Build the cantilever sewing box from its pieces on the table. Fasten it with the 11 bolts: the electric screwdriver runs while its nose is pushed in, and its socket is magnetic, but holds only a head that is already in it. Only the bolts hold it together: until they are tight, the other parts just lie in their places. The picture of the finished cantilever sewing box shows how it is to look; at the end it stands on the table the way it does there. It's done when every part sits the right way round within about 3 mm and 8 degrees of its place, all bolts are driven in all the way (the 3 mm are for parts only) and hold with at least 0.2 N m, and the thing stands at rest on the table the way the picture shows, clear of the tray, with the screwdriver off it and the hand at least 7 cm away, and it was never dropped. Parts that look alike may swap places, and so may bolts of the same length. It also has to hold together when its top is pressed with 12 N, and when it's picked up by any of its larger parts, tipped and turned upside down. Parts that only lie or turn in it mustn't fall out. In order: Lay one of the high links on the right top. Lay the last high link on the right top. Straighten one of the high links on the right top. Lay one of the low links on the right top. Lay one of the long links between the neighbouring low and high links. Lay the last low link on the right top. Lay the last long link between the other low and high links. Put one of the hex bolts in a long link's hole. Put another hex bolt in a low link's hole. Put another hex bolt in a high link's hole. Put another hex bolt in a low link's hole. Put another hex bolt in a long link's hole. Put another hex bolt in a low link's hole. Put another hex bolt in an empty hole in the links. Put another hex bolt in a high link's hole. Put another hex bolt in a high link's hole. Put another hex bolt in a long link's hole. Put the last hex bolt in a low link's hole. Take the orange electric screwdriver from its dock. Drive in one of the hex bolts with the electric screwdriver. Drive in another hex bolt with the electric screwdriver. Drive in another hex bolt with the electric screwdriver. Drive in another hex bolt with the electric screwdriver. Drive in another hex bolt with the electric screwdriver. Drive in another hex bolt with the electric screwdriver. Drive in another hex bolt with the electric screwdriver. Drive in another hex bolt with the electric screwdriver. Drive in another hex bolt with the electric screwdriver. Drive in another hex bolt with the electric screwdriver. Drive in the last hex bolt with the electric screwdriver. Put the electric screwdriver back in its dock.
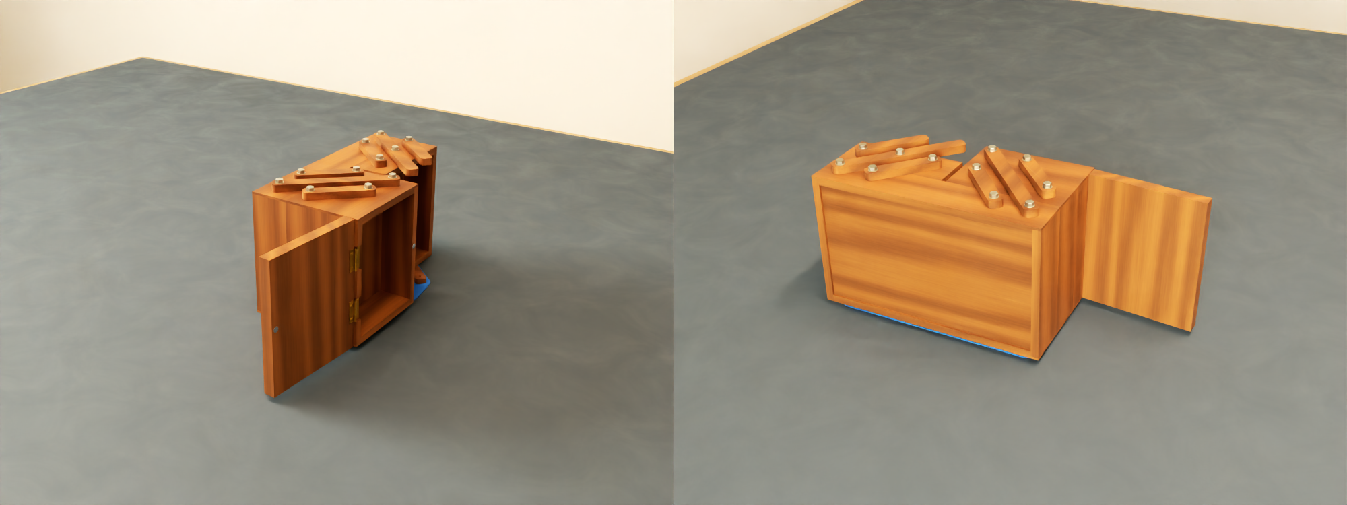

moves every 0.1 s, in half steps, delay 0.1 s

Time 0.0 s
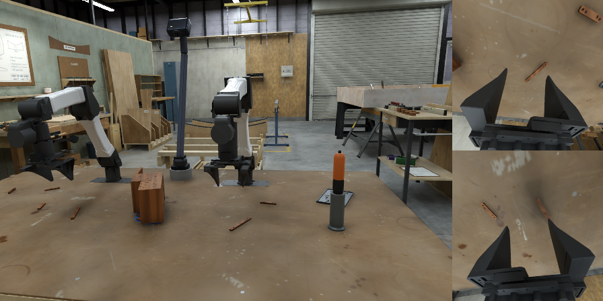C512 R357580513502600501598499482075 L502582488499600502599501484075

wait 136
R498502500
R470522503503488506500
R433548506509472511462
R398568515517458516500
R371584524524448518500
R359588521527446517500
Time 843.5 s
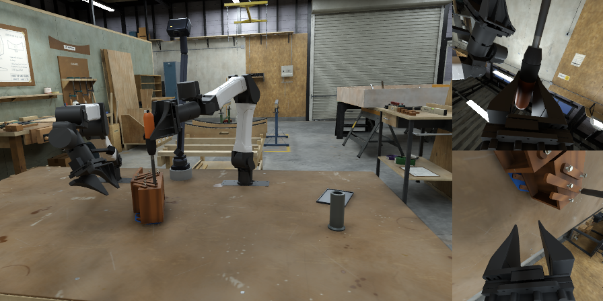C512 R415579477547585477587451493040 L442544474437517424577502436029

hold
hold
hold
hold
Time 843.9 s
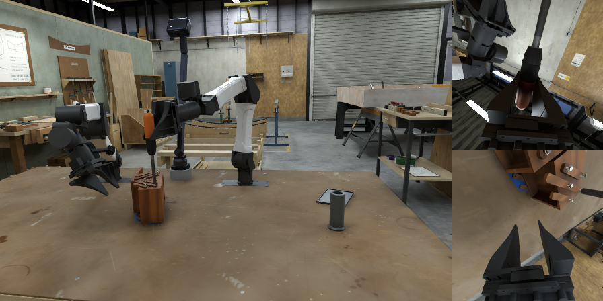C512 R415579477547585477587451493040 L442544474437517424577502436029

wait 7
L492510499504502500500
L502546504513502489500
L511586511522502478500
L520624520535500471500
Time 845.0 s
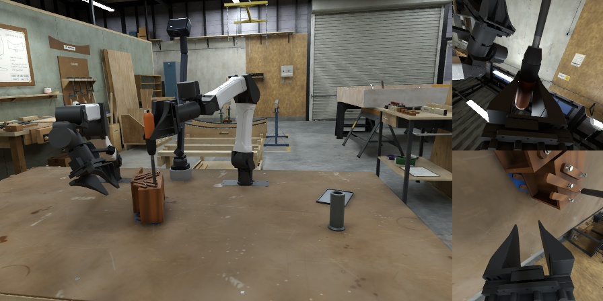C512 R415579477547585477587451493040 L442544474437517424577501436029

L525658530546502464500
L532686541554502457500
L534698547558502455500
L536696550
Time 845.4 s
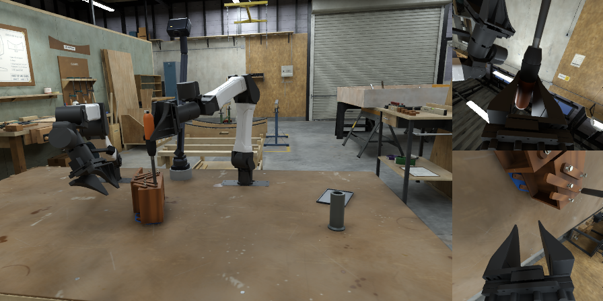C512 R415579477547585477587451493040 L443545474437519424577501436029

hold
hold
L534690547
L534690547558500459500
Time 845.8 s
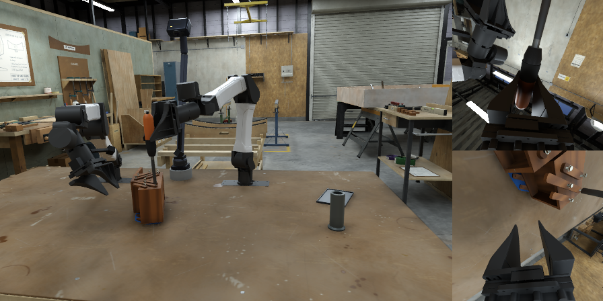C512 R415579477547585477587451493040 L443546474437519425577501436029

L532690547558500461500
L534688545
L534688547
hold
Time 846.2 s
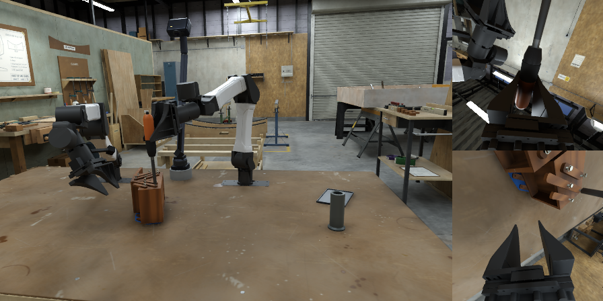C512 R415579477547585477587451493040 L443546474437519425577501436029

hold
hold
L532690547
hold
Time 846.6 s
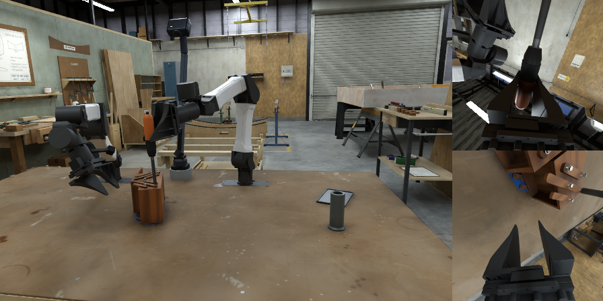C512 R415579477547585477587451493040 L442546474437519425577501436029

hold
hold
L534690547
hold
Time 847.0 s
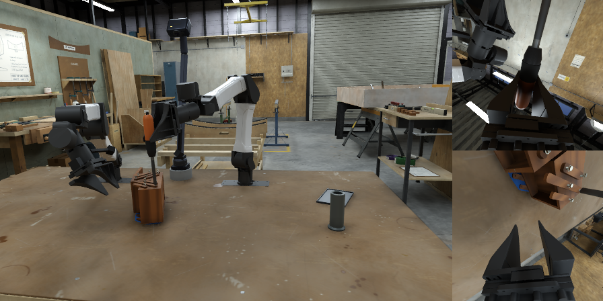C512 R415579477547585477587451493040 L442546474437520425577501436029

hold
L534690547
hold
hold
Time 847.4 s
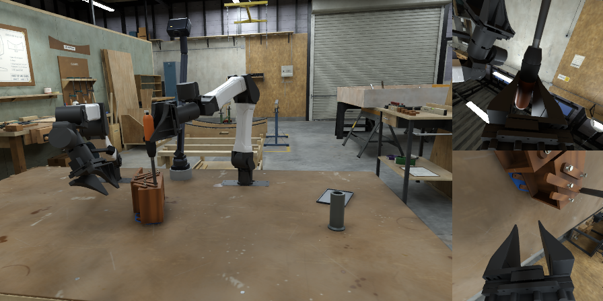C512 R415579477547585477587451493040 L442546474437520425577501436029

hold
hold
hold
L534690547558500461500
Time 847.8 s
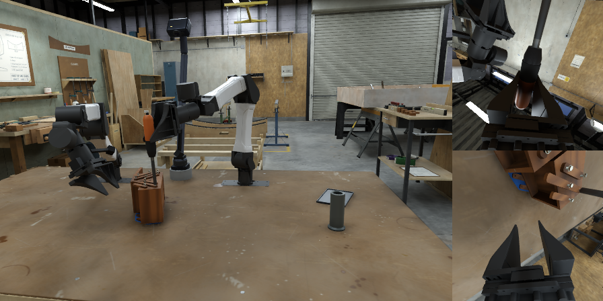C512 R415579477547585477587451493040 L442546474437520425577501436029

hold
hold
hold
hold
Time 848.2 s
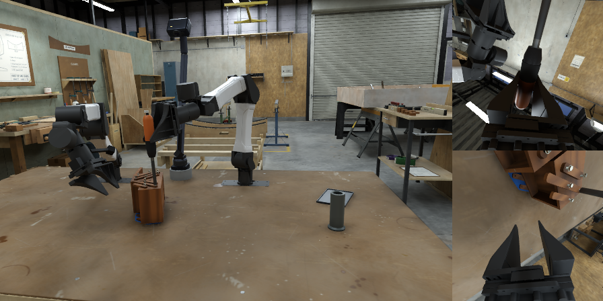C512 R415579477547585477587451493040 L442546474437520425577501436029

hold
L532690549
hold
hold
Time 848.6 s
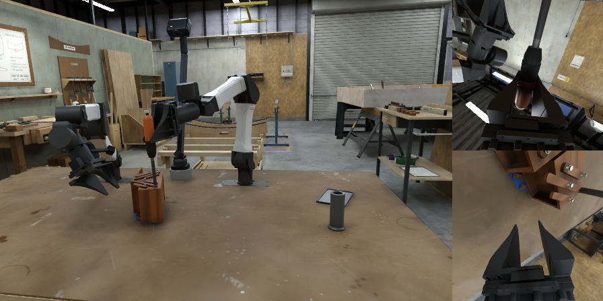C512 R415579477547585477587451493040 L442546474437520425577501436029

hold
hold
hold
L534690549558500459500
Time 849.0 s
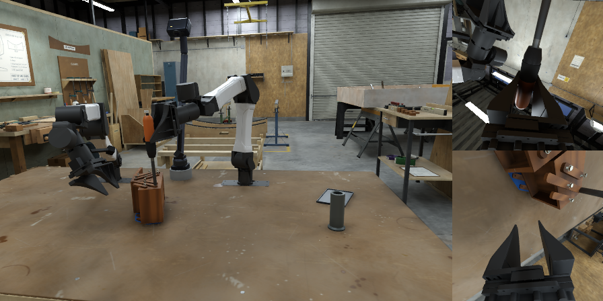C512 R415579477547585477587451493040 L442547474437520425577501436029

hold
hold
hold
hold
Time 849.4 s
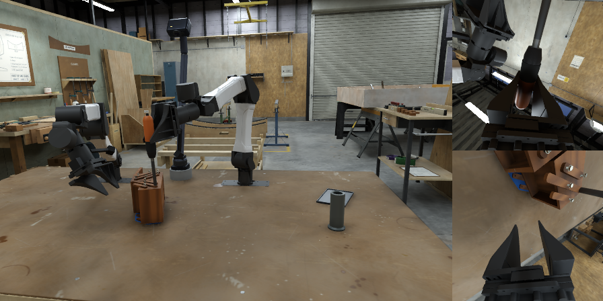C512 R415579477547585477587451493040 L442547474438520425577501436029

hold
hold
L527650537545500468500
L510588517526502482500
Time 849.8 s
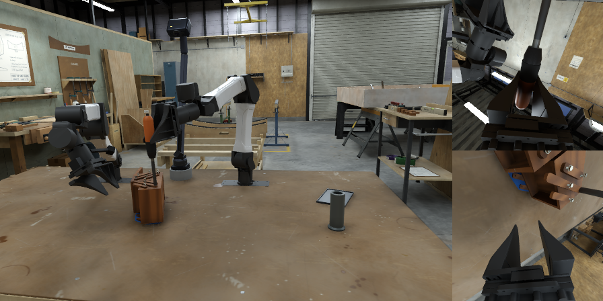C512 R415579477547585477587451493040 L442547474438520424577502437029

L502530504509502495500
L494484497493502505500
L491464493489502509500
L491466493
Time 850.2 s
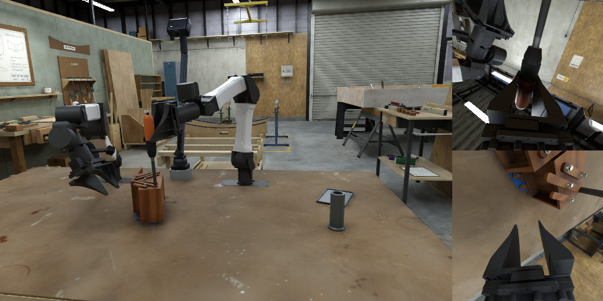C512 R415579477547585477587451493040 L443545474438518424578503437029

L491468491489502507500
hold
hold
L491470493
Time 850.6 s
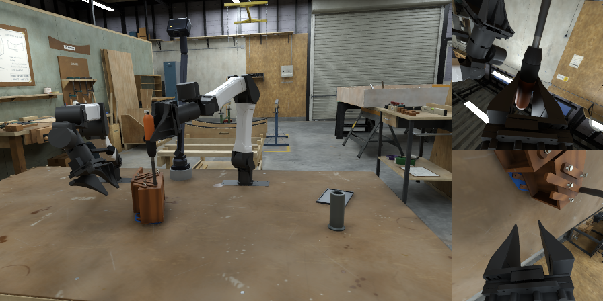C512 R415579477547585477587451493040 L443545474438518424578503437029

hold
L491470493489502507500
L494436495483502514500
L500392502474500524500
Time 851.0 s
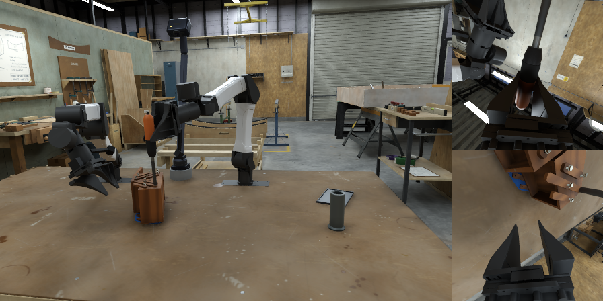C512 R415579477547585477587451493040 L443545474438518424578503437029

L504372504470500525500
L503364506464500523500
L503360508466500525500
L503360510467500527500
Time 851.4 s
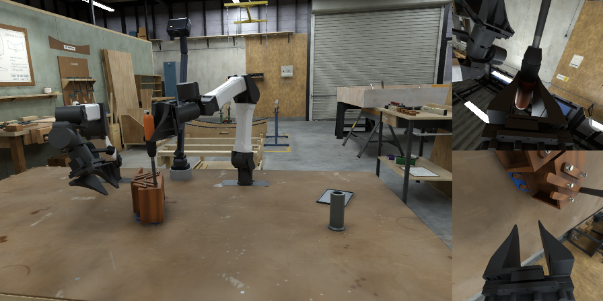C512 R415579477547585477587451492040 L443545474438517424578503437029

L503382508472500523500
L502414502478500516500
L498438498483500512500
L497456494
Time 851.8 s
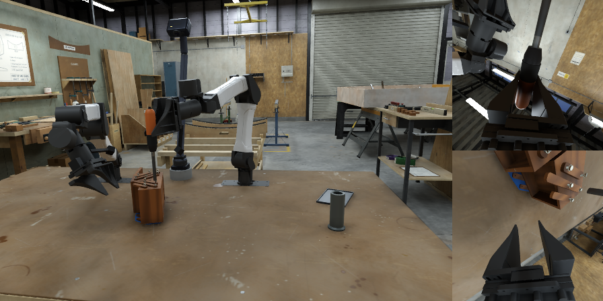C512 R415579477547585477587451492040 L443541474437514423578503437029

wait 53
L494446495
L497422494483500512500
L489406493481500514500
L469410491483502514500
L449414487483506514500
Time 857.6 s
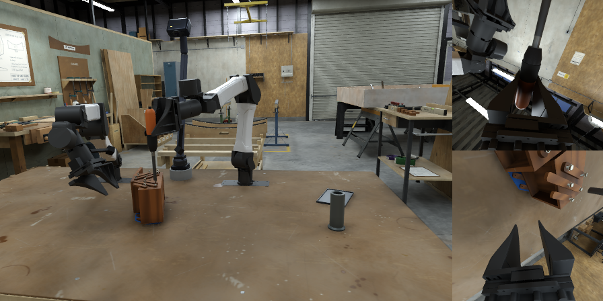C512 R415579477547585477587451492040 L443540475437514423578503437029

L439416482478506516500
L441438482480506516500
L457470486485504513500
L473482487487502511500
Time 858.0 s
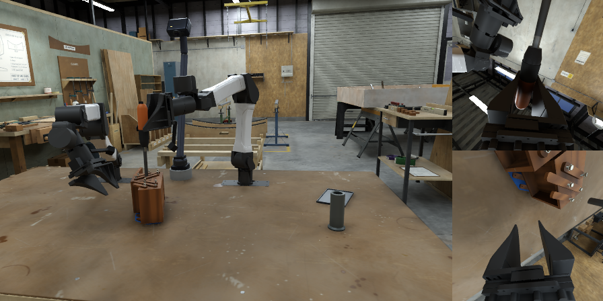C512 R415579477547585477587451492040 L436539474434514426575503434029

L483476490485500511500
L489470491
L489472493487498511500
hold
